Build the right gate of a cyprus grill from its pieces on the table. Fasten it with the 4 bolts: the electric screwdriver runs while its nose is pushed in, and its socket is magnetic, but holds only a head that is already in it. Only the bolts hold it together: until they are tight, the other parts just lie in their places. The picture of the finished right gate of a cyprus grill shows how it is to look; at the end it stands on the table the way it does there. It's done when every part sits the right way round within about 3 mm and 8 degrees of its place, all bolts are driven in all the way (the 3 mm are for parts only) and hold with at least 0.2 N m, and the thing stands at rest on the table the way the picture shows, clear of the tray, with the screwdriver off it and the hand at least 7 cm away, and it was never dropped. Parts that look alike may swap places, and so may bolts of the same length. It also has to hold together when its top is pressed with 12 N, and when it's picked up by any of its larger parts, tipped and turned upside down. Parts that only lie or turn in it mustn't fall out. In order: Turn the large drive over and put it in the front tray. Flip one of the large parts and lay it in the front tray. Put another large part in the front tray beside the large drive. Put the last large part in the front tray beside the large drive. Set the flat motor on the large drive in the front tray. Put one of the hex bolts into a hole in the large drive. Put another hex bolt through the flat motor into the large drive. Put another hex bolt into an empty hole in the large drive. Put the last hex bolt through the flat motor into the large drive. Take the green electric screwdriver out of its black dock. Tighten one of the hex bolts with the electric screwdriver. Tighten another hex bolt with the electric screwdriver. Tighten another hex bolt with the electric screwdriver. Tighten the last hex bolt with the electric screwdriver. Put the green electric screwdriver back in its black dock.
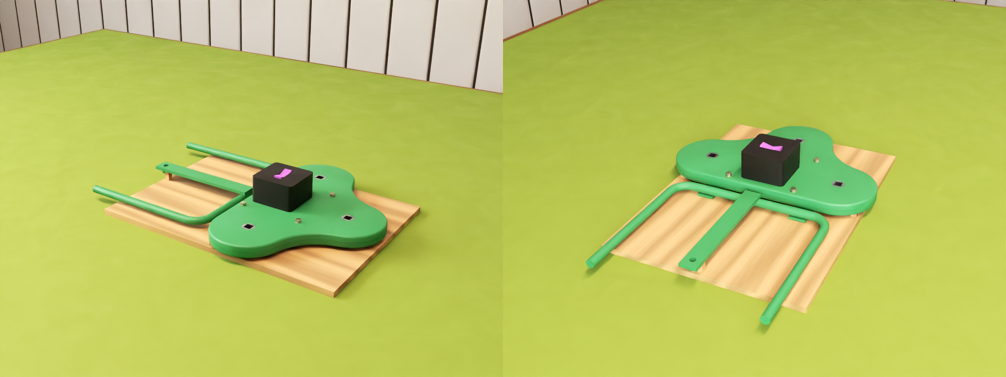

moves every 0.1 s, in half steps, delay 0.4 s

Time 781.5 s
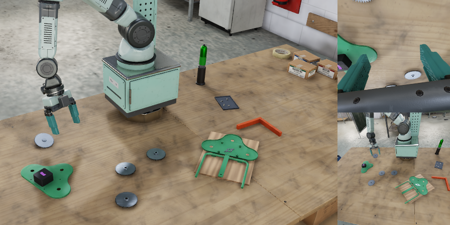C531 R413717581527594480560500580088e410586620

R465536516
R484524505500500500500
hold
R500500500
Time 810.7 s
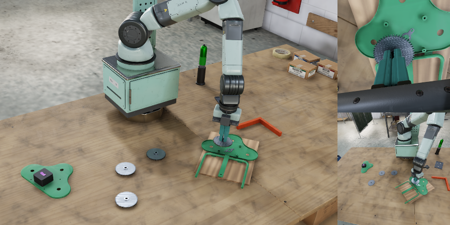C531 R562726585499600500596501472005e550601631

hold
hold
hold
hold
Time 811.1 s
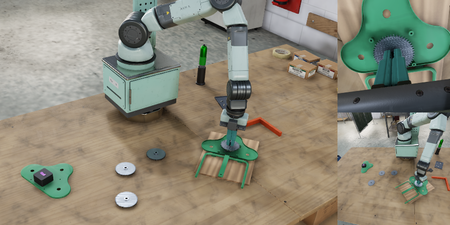C531 R568731587500600500596500470005e553606632

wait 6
R501504497504502499500
R501508494509502499500
R498510494511500498500
R498508497512500497500
R499508498
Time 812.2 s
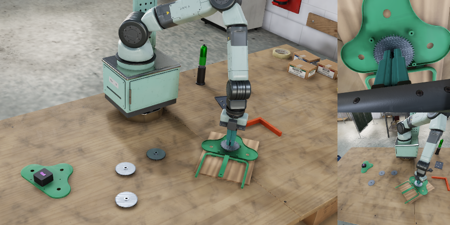C531 R567731587500600500595500470005e553605631

R500508500
R499506498
R498504497e504508502
hold
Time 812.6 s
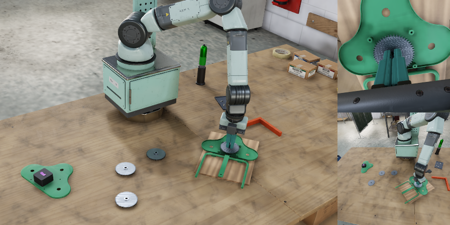C531 R567733586502600508595500470005e552607626

R499500498
R498502497
hold
R499502498497500502500
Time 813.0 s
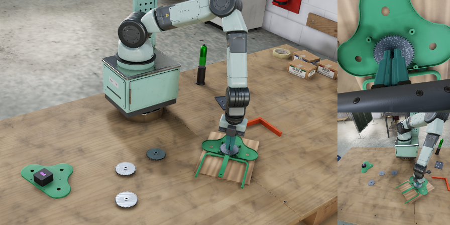C531 R567734586502600508595500470005e553609625

R499504498492500503500
R500504500488500503500
R498502501488500503500
R500502500492500503500
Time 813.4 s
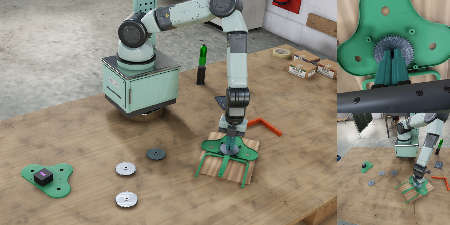C531 R567735586502600509595500470005e553609625

R500502500
hold
hold
hold
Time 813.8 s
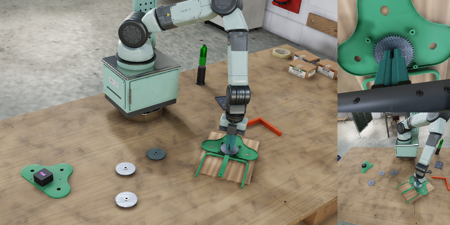C531 R567735586500600501595500470005e554609629

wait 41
R500502500500500500519
hold
hold
hold
hold
hold
R500498500
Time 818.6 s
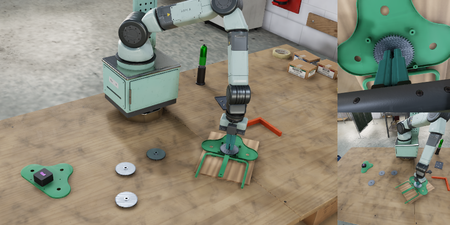C531 R567735586500600501595500470007e554609630

R496486501498502501500
R487470499497502502500
R462460496489508505500
R432460492481516508540
R414468490475522509540
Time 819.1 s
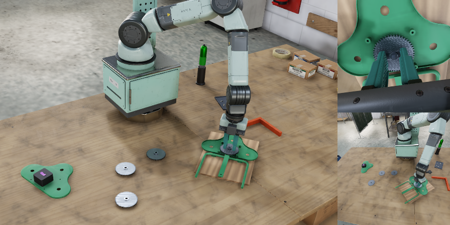C531 R567735586500600501595500470024e554609630

R409480488474522512540
R406488488476522514540
R400492487476522514530
R402498490477522515500
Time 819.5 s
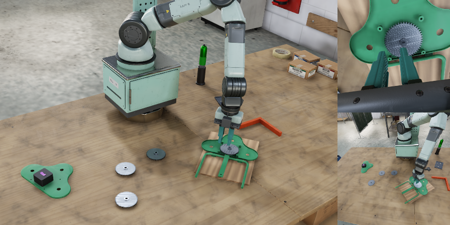C531 R559728585496600493593501463029e552602635

R402500490475522517500
R404498489476522518500
R404496489477522520500
R404500489479522519500
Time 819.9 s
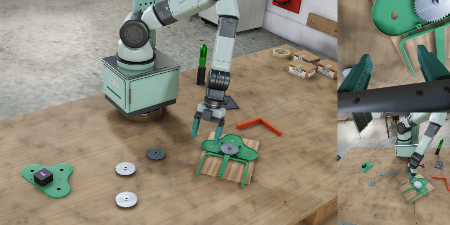C531 R539724582486596476586500449087e551599639

R406506488479522519500
R415518491482520519500
R428528492483518518500
R449532495487514513500
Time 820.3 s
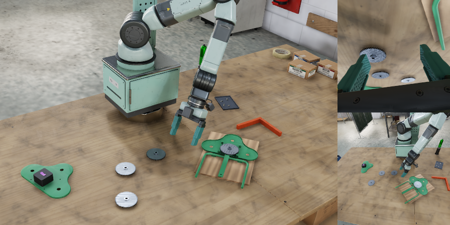C531 R519724580469588464576500435088e554604642

R470528498494508509500
R488518500
hold
hold
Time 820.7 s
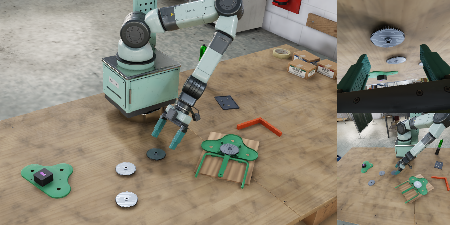C531 R501727578452577458566500425088e560618643

hold
hold
hold
hold
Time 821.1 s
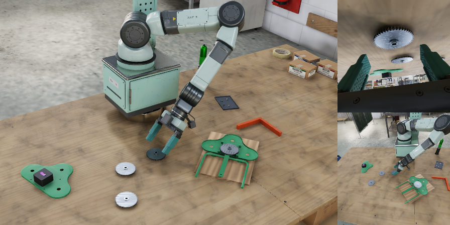C531 R497731577448574458563501422088e562626643

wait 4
R500500500500500500496
R496508493
R491520487
R491524487
R494520492e490496449
R498516497e493498464
R499514498
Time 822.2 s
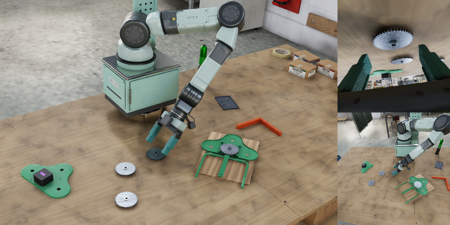C531 R496732576448574458563501422084e562626641

R499512498
hold
R500502500
R501500502500500500496
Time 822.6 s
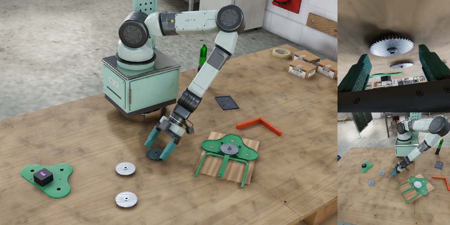C531 R495737575448574458563501422084e560626632

hold
R500500500500500500496
hold
R500500500500500500496
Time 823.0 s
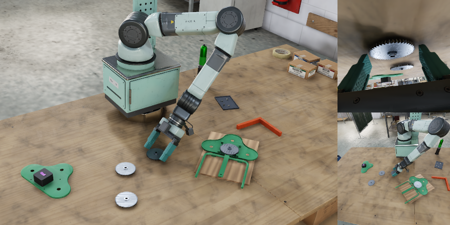C531 R495738575448574458563501422084e560627630

hold
R500500500500500500496
hold
hold
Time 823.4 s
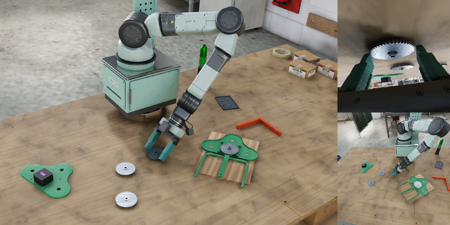C531 R495738575448574458563501422073e560627630

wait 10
R500498500501500497500
R500492500504500495500
R498486501509498489500
R499484498515492483500
R503486493521488477500
R504488492522484476500
R506492491522484476500
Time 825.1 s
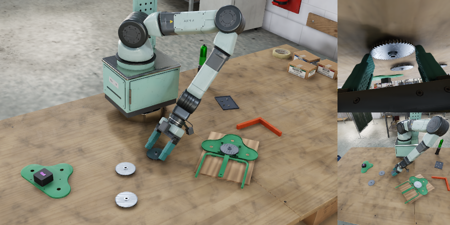C531 R495737575449576459563500422073e558623626

R508494490522486476500
R508492487525486476500
R509494489526484478500
R509494489526484478500
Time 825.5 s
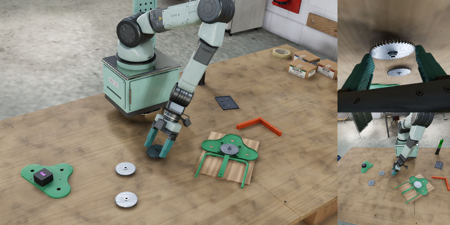C531 R496734574464587466570501428073e539605602

R511494488525486479500
R512492485526486481500
R514494486527484482500
R514496486528484481500
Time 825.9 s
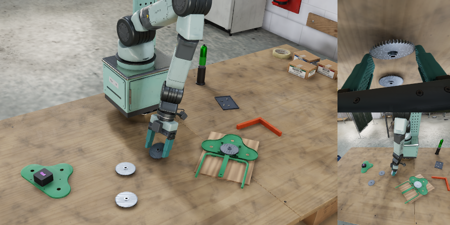C531 R498733572483596480577500436073e517595588

R514496486528486481500
R513496484529486483500
R513496487528486484500
R513496487529486486500
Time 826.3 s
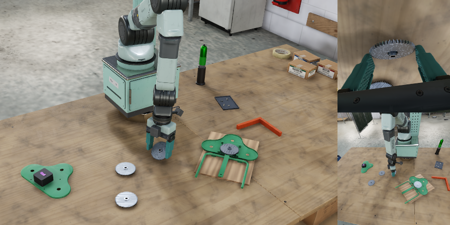C531 R500732569498600497584500445073e500592581

R514498486529484486500
R514500486530484487500
R514500486530486487500
R514500488530486487500
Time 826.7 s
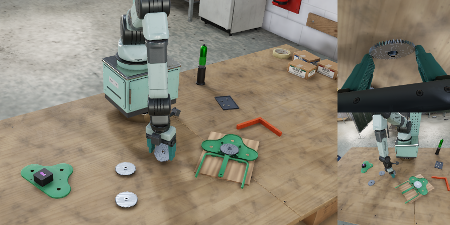C531 R503731566509598519589500455073e488595576

R511502491531486489500
R512504492532484491500
R510504493532484491500
R508506494531486492500
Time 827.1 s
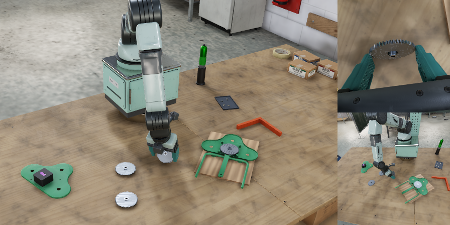C531 R506731563515590541594500465073e483604570

R507506496532486493500
R508506497532484493500
R504506499533484495500
R502508499528488496500
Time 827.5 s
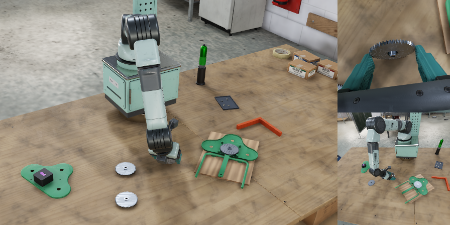C531 R508731561515577562597500476073e483617564

R501508494519494497500
R500506488511498498500
R499504484504500499500
R498506482498500501500
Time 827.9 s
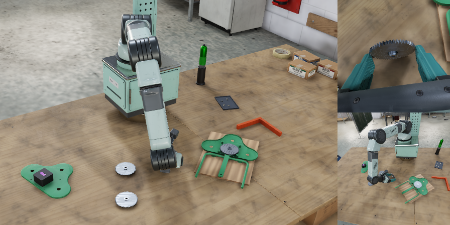C531 R509733560510560579599500487073e485633561

R497506481487500502500
R496506479478500503500
R496506479472500504500
R497504478467500505500
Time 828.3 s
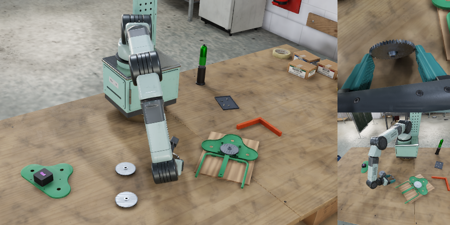C531 R509734558509552585599500490073e486644560

R497504478466500503500
R498504479464500504500
R497504481464500504500
R497504481464500504500
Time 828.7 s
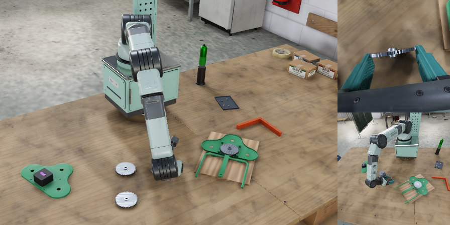C531 R509735554508563577599500490073e486638560

R497506481466500503500
R499508484466500503500e503454515
R500508486464500504500
R500508488464500504500
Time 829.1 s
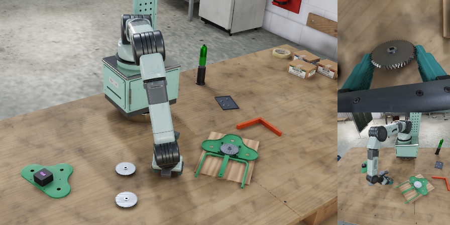C531 R508736550506581559599500490073e487625563

R499506491464500504500
R498504494466500503500
R501502494466500503500
R499502496471500503500
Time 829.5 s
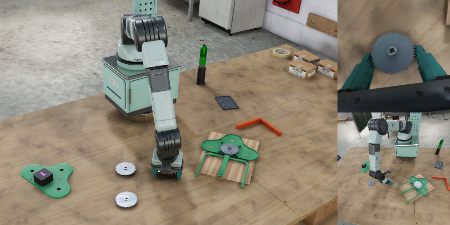C531 R508738546503593537599500490073e489615566

R501502497478500503500
R499502498485500503514
R500502500492500503511
hold
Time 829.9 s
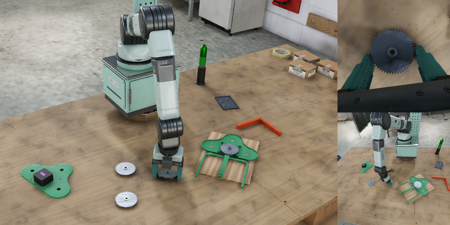C531 R508739544501599512599500490073e494607570

hold
hold
hold
hold
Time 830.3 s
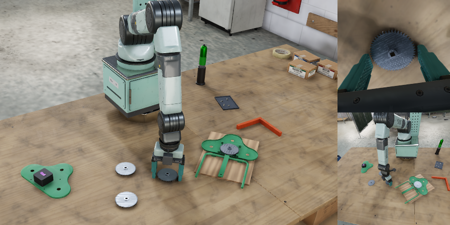C531 R508739544500600500599500490084e498605573

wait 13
R500490500
R499482503
R501484504499496498500
R501492509502492499460
R500500512502492499460
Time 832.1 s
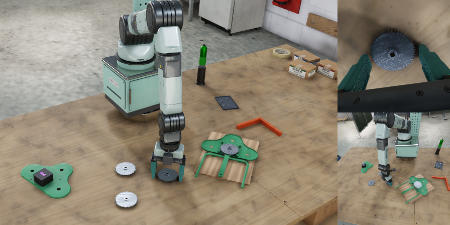C531 R508740544499600500599501490084e499605573

R501502509500494500460
R501504504500496500460
R501504502500498500460
R500504500500500500469
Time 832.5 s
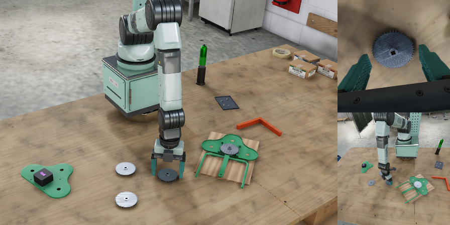C531 R508737545500600500600500492084e498602574

hold
hold
R500500500500500500496
hold
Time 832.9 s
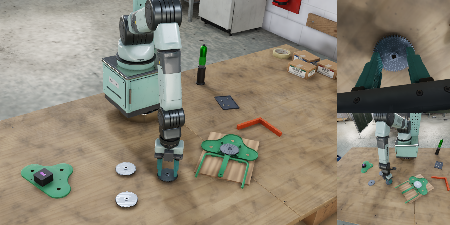C531 R508737546500600500600500496037e498602574

hold
R500502500
R500504500
hold
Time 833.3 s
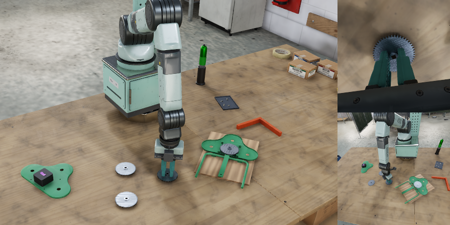C531 R508738546500600500600500496017e498603574

R500502500
R500502500500500500496
hold
hold
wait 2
